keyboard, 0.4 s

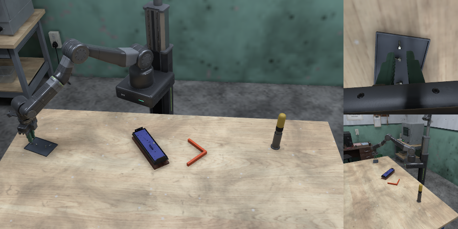R -754 1296 1390, -5 100 2, 19 -1 98, 17. Base. Camera 1344, -1 64 77, 100 2 0

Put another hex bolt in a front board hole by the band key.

> a2 f17
